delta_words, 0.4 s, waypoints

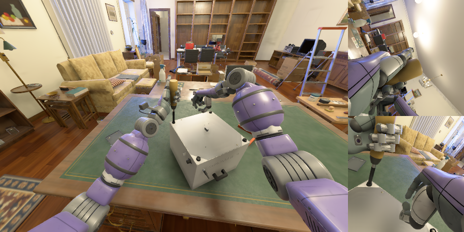R 114 307 468, -21 98 1, -57 -14 81, 1, tips 17 35 106, 18 59 108, 7 43 74, -10 40 66. L 47 188 455, 90 -38 20, 23 3 -97, 0, tips 66 -95 79, 21 -32 78, 5 -27 63, -11 -27 54. Base. Head 7 36. Camera 555, 0 59 81, 100 0 0

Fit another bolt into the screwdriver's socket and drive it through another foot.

R left 1 down 1 near 1 open 1t500500500i501500501m500500500r500500500 L up 6 tipleft 1t498500501i500500495m500498498r500498497 B500500500
